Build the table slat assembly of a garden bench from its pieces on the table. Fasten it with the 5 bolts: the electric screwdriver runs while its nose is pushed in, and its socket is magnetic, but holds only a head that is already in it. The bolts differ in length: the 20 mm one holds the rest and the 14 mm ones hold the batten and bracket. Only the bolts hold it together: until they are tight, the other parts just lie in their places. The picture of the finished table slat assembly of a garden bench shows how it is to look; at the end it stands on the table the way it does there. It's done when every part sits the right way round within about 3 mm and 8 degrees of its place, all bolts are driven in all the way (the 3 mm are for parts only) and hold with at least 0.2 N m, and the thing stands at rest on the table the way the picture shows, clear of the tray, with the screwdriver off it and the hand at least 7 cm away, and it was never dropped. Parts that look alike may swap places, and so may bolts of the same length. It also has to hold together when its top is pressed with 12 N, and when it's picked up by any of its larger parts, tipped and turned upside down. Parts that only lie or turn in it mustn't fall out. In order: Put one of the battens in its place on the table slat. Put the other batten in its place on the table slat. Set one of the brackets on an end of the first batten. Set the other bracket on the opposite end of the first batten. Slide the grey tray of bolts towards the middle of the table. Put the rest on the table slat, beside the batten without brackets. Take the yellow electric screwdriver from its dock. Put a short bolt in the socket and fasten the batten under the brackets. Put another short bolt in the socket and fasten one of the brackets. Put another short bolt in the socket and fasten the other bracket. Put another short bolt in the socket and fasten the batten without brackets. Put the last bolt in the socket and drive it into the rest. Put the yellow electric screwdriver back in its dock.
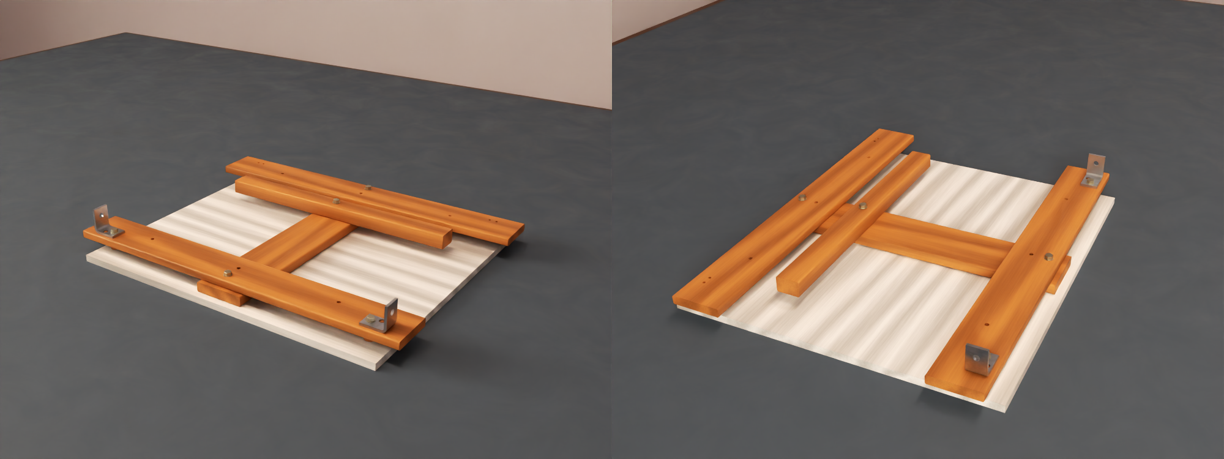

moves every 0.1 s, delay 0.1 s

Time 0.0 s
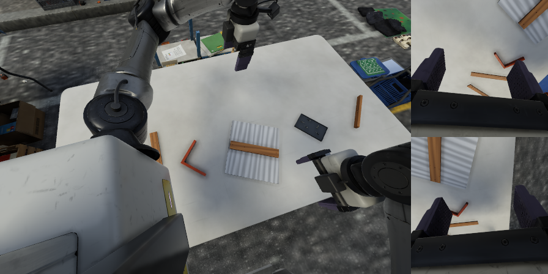C569 R571593255500600500529500404094e582581182 L525583351500600500529500404094e456572376 E573569

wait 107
B500499502
B500497508
B500495516
B500492525
B500489533
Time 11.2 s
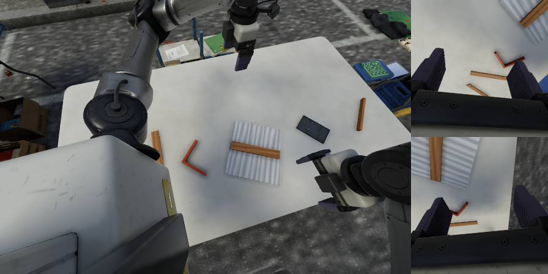C569 R571593255500600500529500404094e582581181 L525583351500600500529500404094e457572377 E573569

B499485541
B499482548
B498479555
B497477561
B495475567
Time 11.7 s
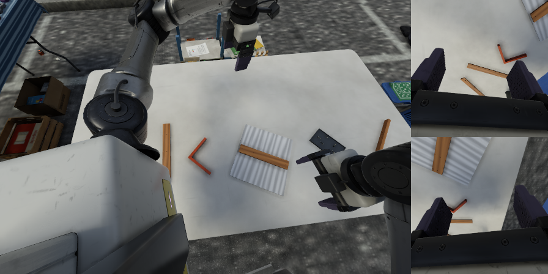C569 R571593255500600500529500404094e582581182 L525583351500600500529500404094e456572376 E573569

B494473572
B492471576
B489469580
B487467584
B485467585
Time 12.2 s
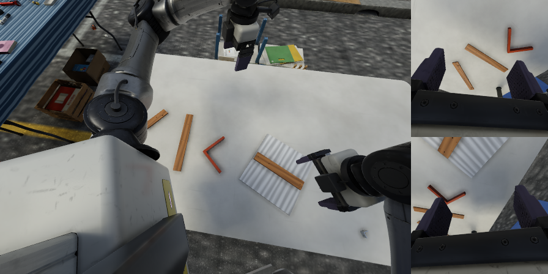C569 R571593256500600500529500404094e581581180 L525583351501600500529500404094e461572378 E573569

B482468587
B480469587
B479470587
B477473586
B476475584
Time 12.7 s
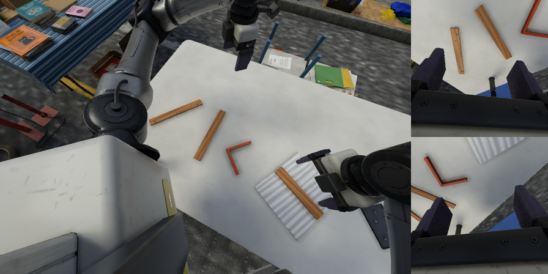C569 R571593255500600500529500404094e582581180 L525583351501600500529500404094e462572378 E573569

B476477582
B476480578
B476483573
B477485569
B479488563
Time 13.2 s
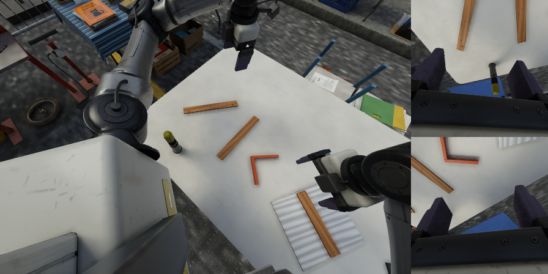C569 R571593255500600500529500404094e582581180 L525583351501600500529500404094e461572378 E573569

B482490557
B484492550
B486494543
B488496535
B491497527
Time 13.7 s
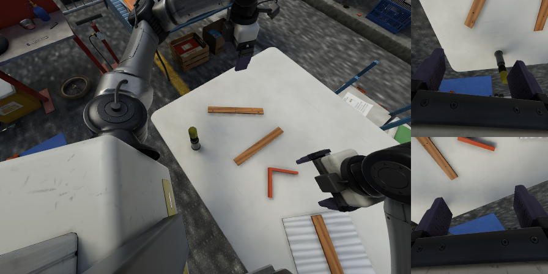C569 R571593255500600500529500404094e582581181 L525583351500600500529500404094e459572377 E573569

B494498519
B497499511
hold
hold
hold
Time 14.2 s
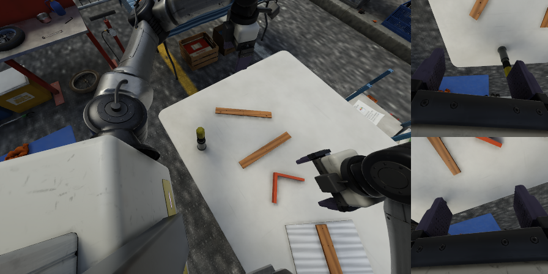C569 R571593255500600500529500404094e582581182 L525583351500600500529500404094e456572376 E573569

hold
hold
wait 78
E493499
E473498
E443495
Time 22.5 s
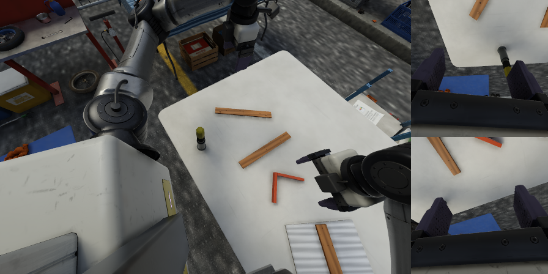C569 R571593256500600500529500404094e582581182 L524583351500600500530500405094e456572376 E573569

E409492
E379489
E357487
E345485
E344485
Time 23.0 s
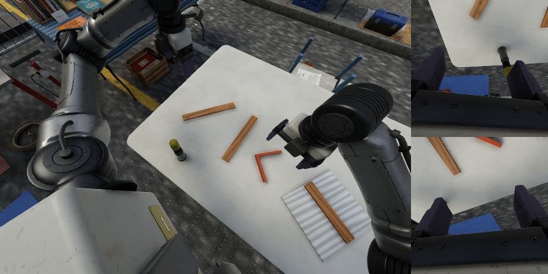C566 R554593284500600500569500428094e597581223 L470584348500600501569500428094e398573340 E547566

E356486
E378489
E409492
E445495
hold
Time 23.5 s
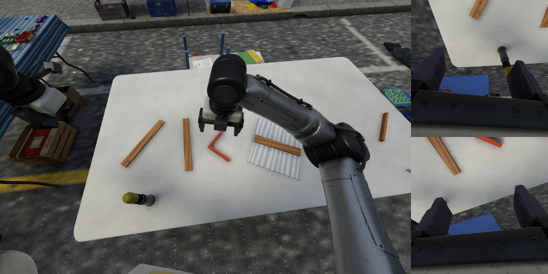C562 R509595305500600500600500491094e581583288 L403585298500600500600500491094e354574244 E505562

hold
hold
hold
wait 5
R501500500 L500501500
R505501500e507497499 L501505502500501500500
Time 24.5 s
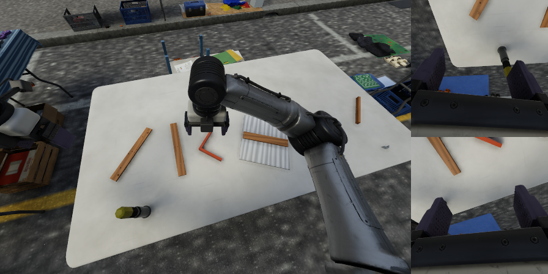C562 R502595305500600500600500500094e576583295 L397585289500600500600500500094e353574230 E500562

R512502500501500500500e516493498 L502511505500502500495
R523503499502500500500e530485495 L503521508500503500500e500503501
R533504498503500500500e542479491 L505531512500505500490
R542505498504500500500e551472486 L506538516500506500500
R547507499504500500500e556469480 L507545519500507500485e504516509
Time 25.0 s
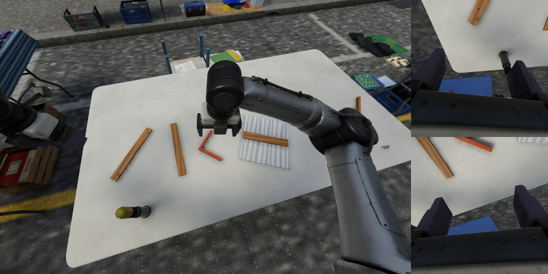C562 R513596305500600503600500500094e587577293 L399595293500600500600500495089e354575231 E500562

R550507499504500500500e555472474 L507547519500508500500
R551504498505500500500 L506545519500508500495e506513509
R550508497504500500500 L506548519500507500500
R549507498504500500500 L506545519501507500495
R549511498504500500500 L507549520500508500500
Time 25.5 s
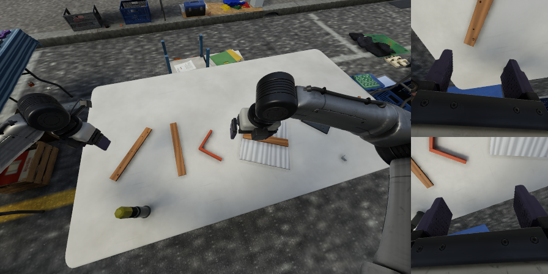C562 R541600304500599512600500500094e619567276 L402621304500600500598500480068e357585237 E500562

R550507498505500500500 L507547520500508500495
R551507498505500499500 L507547520501507500500
R550507498504500499500 L506546518501507500496
R550508498504500500500 L505541516501506500500
R549507498504501500500e530500454 L504534513500505500500
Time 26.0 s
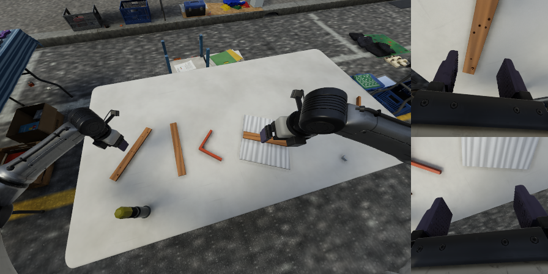C562 R565603303500598519600500501094e635570260 L405643313500600500595500468059e362594243 E500562

R544506498504501500500 L503523510500504500500
R535505498504500500500 L502514506
R524504499 L500506504501501501500
R514502500 L500501501501500501503
R506500501
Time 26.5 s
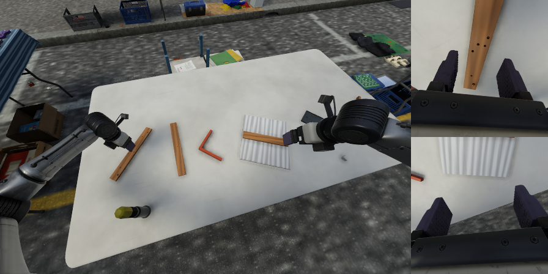C562 R583606302499597525600501500094e647570240 L406652317499600500593501464059e366600247 E500562

R502500500
hold
L500500500500500500496
hold
hold
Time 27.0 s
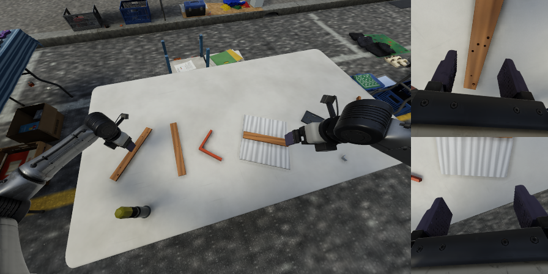C562 R584606302500597525600500500094e647570239 L407652317499600501593501464062e366600247 E500562

R500500500501500500500
hold
R500500500
hold
hold
hold
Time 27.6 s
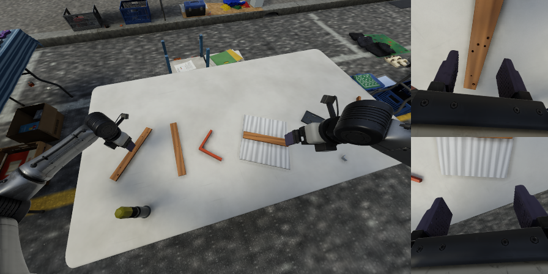C562 R584606302500597526600500500094e647570239 L407652317499600501593501464058e366600247 E500562

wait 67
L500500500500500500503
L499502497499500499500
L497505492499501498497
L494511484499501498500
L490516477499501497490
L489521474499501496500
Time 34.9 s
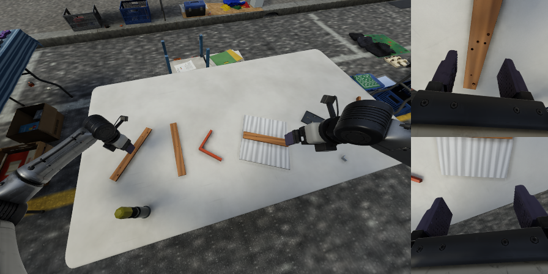C562 R584606302500597526600500500094e647570239 L405655312502600499593498463061e363599241 E500562

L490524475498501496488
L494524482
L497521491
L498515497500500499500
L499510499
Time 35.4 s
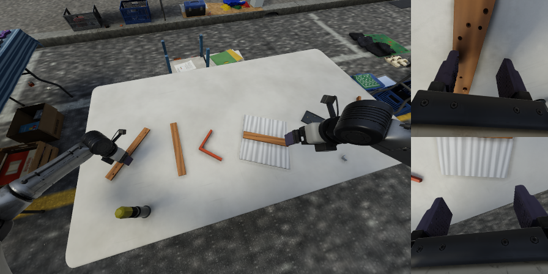C562 R584606302500597526600500500094e647570239 L401665303506600497592493462054e360600235 E500562

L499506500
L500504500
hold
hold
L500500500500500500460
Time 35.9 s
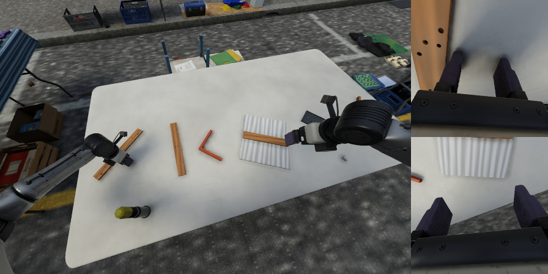C562 R584606302500597526600500500094e647570239 L401669303507600497592492462049e361601235 E500562

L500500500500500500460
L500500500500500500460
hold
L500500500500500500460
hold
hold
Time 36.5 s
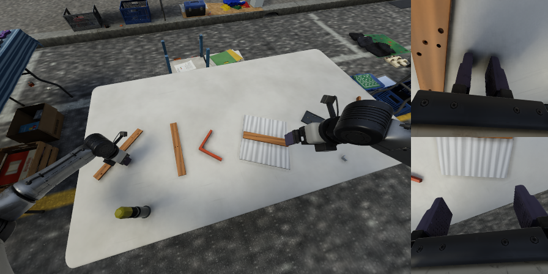C562 R584606302500597526600500500094e647570239 L401669303507600497592493462018e361601235 E500562

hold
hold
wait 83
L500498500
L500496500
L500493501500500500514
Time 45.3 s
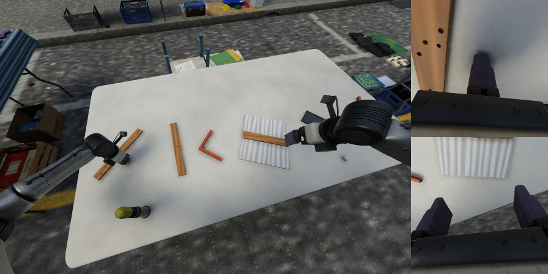C562 R584606302500597526600500500094e647570239 L401669303507600497592492462000e361601235 E500562

L499490502500500501506
L497487504500501501510
L494485507501501501500
L492485509501502501512
L491486512501503501500
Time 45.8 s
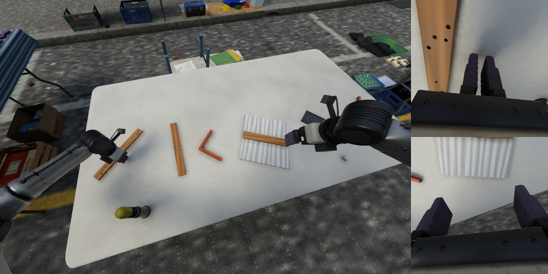C562 R584606302500597526600500500094e647570239 L400663305506600498592494461010e360599236 E500562

L490487514501503502516
L489488514501503502500
L488488514501503502517
L489488514501503502500
L490489514501503502511e503494508
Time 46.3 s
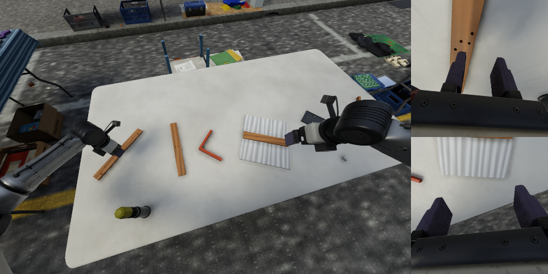C562 R584606302500597526600500500094e647570239 L395656311503600499590497456044e361597238 E500562

L492491512500503502500
L493493508500502501503
L496496505
L497498503
hold
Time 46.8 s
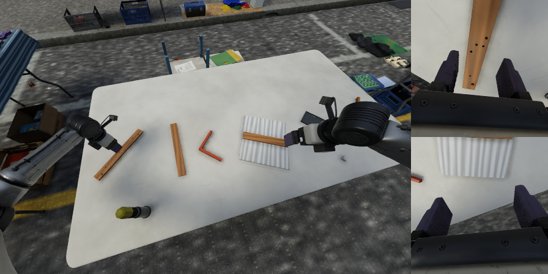C562 R584607302500597526600500500094e647571239 L390653316501600500588499453058e362596241 E500562

hold
L500499500500501501500
hold
hold
hold
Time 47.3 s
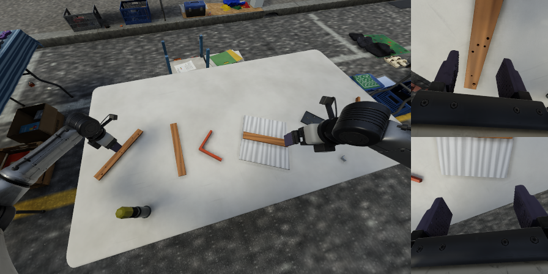C562 R584607302500597526600500500094e647571239 L390653317500600500588500452058e362596242 E500562

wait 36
L499502498
L498504495500500499503
L494507489500500498500
L491511483499500497495
L488516479498500497500
L487520477498500497490
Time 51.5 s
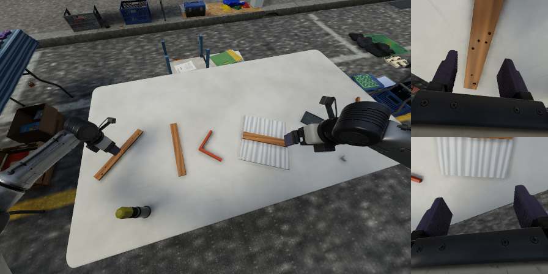C562 R584607302500597526600500500094e647571239 L388656312503600499588497452061e359596236 E500562

L489521480499501497500
L492520484
L495518490500500499495
L498515495499500499500
L499511499
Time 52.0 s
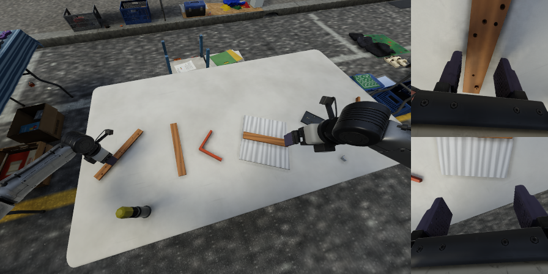C562 R584607302500597526600500500094e647571239 L383666304506600497587493451050e357595231 E500562

L500508500
L500505500
L500503500
hold
hold
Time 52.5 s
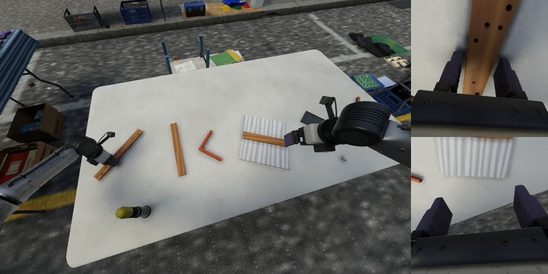C562 R584607302500597526600500500094e647571239 L383670303507600496587492451050e358597231 E500562

L500500500500500500460
L500500500500500500460
L500500500500500500460
hold
L500500500500500500460
L500500500500500500461
hold
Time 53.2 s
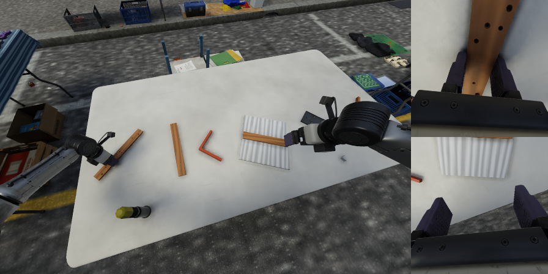C562 R584607302500597526600500500094e647571239 L383670303507600496587492451038e358597231 E500562

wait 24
Le499496501
Le498491503
Le497488505
Le498487505
Le499488505
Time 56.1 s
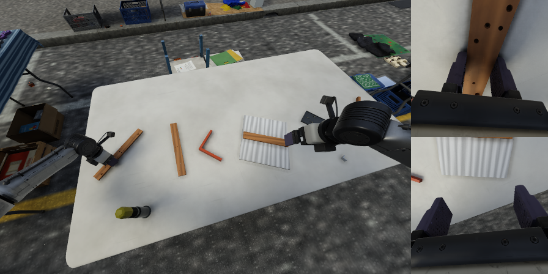C562 R584607302500597526600500500094e647570239 L383669303507600496587492451038e357593233 E500562

Le499487505
Le499488506
Le499489505
hold
hold
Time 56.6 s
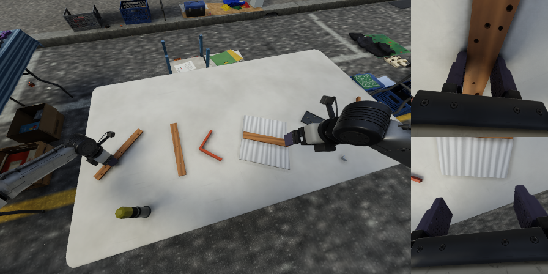C562 R584607302500597526600500500094e647570239 L383669303507600496587492451038e357587235 E500562

hold
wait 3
R499500501499500500500 L500499500
R496500502498500502500 L500498500
R492499504495500504496 L500494501
R485499506492499508500 L500487501
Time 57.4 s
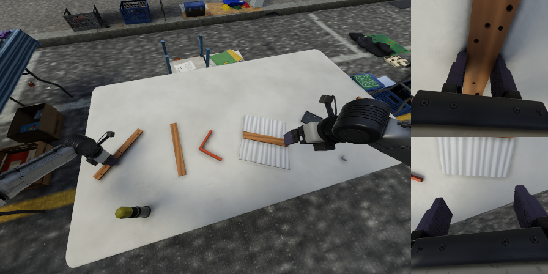C562 R583607303498597524600502500094e647571240 L383669303507600496587492451038e357587236 E500562

R479498510488499511492 L501480501501500500500
R473498512485499514500 L505473502502501498500
R470497514483499516496 L512470503503503497500
R468497515482499517500 L522468506506506494500
R467496515481498518495 L531470507509508492500
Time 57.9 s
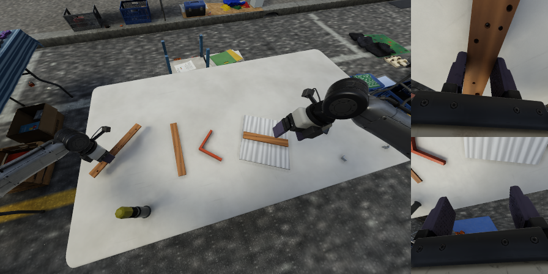C562 R569605309472596496596528498082e639573254 L388655305511599501584491447038e355583232 E500562

R467496515481498518500 L539473509511510490500e499492499
R468497515481499518496 L543476511513511490500
R468496515482499518500 L547477512514511489500
R468495515482499517496 L547479510515511490500
R468494516481499517500 L546479510515511490500
